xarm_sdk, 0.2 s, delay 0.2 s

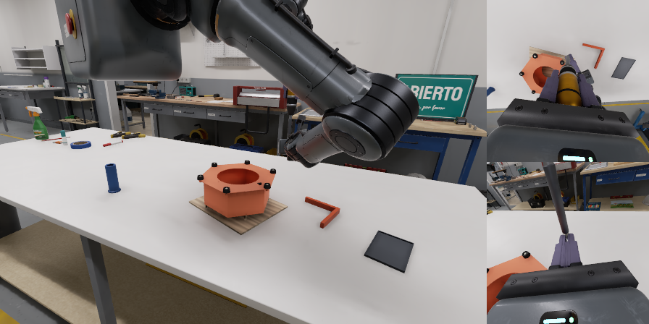R 518 -77 972, 64 72 -27, 74 -67 0, 3. L 528 -68 1156, 0 0 -100, 16 -99 0, 35. Base. Camera -178 -644 1221, 61 72 -33, 77 -64 2
right.set_servo_cartesian([518.1, -77.0, 972.3, 179.7, -74.5, 48.3])
right.set_gripper_position(24)
left.set_servo_cartesian([527.6, -68.3, 1155.6, -179.9, 0.1, 9.4])
left.set_gripper_position(321)
base.move(0.0, 0.0, 0.0)

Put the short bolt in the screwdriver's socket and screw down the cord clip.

right.set_servo_cartesian([518.3, -77.0, 973.3, 179.8, -74.8, 48.2])
right.set_gripper_position(2)
left.set_servo_cartesian([527.2, -68.7, 1155.7, -180.0, 0.2, -10.7])
left.set_gripper_position(0)
base.move(0.0, -0.1, 0.0)
